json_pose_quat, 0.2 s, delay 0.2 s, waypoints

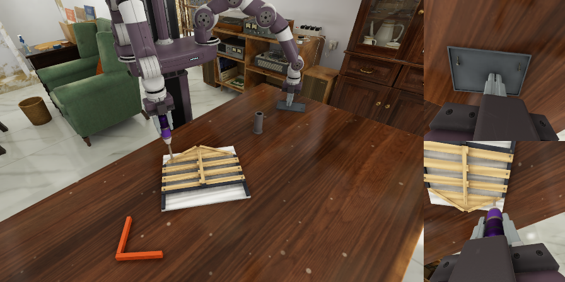R 452 -195 950, 3 1 -100, -2 -100 -1, 35. L 343 535 776, 2 -2 -100, -79 -61 0, 2. Base. Camera 1147 -329 1423, -71 33 -63, 46 89 -5
{"right": {"position": [0.452, -0.195, 0.950], "rotation": [0.006, -1.000, 0.009, -0.016], "gripper": 0.035}, "left": {"position": [0.343, 0.535, 0.776], "rotation": [0.004, 0.896, -0.443, 0.012], "gripper": 0.002}, "base": [0.000, 0.000, 0.000]}

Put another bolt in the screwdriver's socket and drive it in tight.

{"right": {"position": [0.453, -0.195, 0.951], "rotation": [0.012, -1.000, 0.009, -0.020], "gripper": 0.000}, "left": {"position": [0.343, 0.535, 0.775], "rotation": [0.007, 0.896, -0.443, 0.020], "gripper": 0.000}, "base": [0.000, 0.000, -0.001]}
